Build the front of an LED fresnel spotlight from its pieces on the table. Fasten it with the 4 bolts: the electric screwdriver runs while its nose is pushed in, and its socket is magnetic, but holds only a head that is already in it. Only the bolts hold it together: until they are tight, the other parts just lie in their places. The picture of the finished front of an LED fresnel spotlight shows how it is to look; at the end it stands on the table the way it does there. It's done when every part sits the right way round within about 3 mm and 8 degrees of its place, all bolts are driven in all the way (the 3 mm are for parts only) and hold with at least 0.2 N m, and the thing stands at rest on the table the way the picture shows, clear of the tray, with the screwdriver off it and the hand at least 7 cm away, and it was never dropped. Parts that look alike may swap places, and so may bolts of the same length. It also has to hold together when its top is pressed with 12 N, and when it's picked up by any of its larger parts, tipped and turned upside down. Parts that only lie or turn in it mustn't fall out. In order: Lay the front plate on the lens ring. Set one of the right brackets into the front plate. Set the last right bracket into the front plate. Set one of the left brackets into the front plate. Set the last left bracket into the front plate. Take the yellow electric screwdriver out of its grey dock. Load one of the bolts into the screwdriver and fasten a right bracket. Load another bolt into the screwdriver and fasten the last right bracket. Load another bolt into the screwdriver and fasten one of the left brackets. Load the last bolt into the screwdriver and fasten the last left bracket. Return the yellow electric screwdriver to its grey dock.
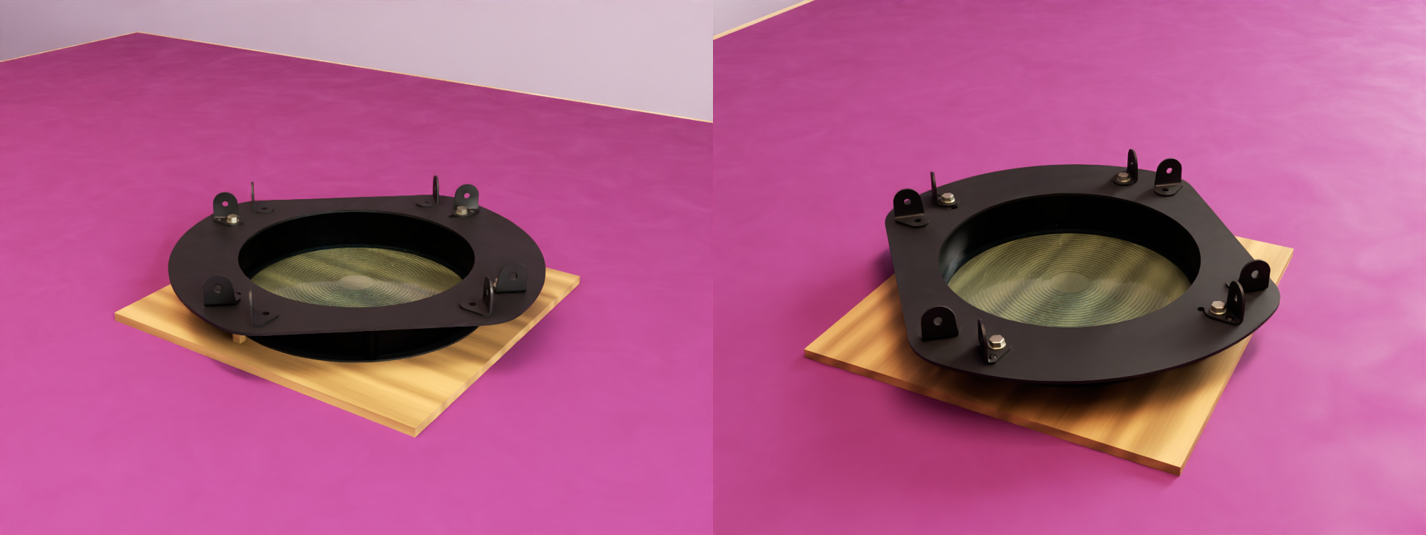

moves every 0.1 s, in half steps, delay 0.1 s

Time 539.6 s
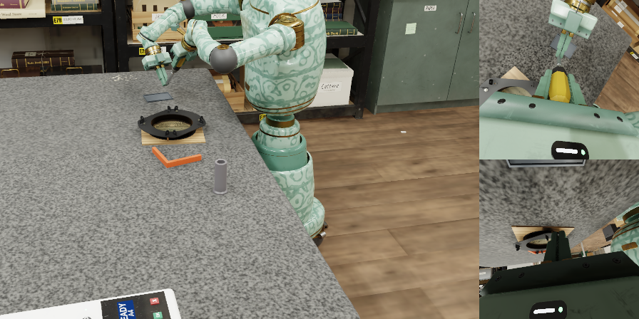C528 R436717821538578451580499560003e451657908 L449688802461577551573493568029e498648707

hold
hold
hold
hold
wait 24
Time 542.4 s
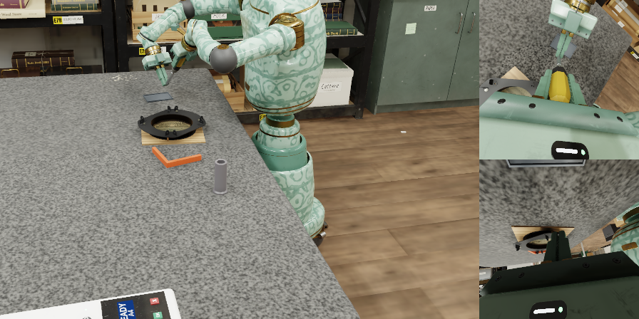C528 R436717821538578451580499560003e451657908 L449688802461577550573493568029e498648707

hold
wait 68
R502500500500500500515
R502500500500500500510
hold
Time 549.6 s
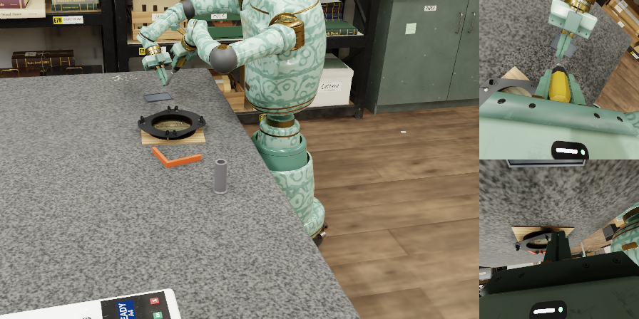C528 R436717821538578451580499560006e451657908 L449688802461577550573493568029e498648707

hold
R498492504 L504492498
R493480512 L509480490
R487472517 L511474471498500498500
